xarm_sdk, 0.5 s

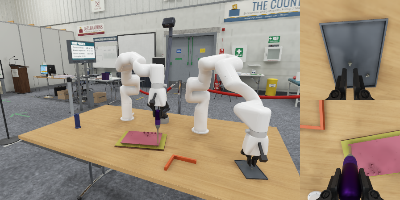R 447 152 229, 2 1 -100, 10 -99 -1, 31. L 431 657 43, -10 -4 -99, 31 -95 0, 11. Camera 1371 569 547, -87 -44 -23, -45 89 -1
right.set_servo_cartesian([446.6, 152.1, 229.4, -179.6, -1.1, 5.8])
right.set_gripper_position(300)
left.set_servo_cartesian([431.4, 657.0, 43.3, 179.8, 5.9, 18.3])
left.set_gripper_position(105)

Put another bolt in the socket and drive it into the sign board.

right.set_servo_cartesian([446.0, 152.0, 223.3, -179.5, -1.1, 5.8])
right.set_gripper_position(1)
left.set_servo_cartesian([431.4, 657.0, 43.4, 179.7, 5.9, 18.2])
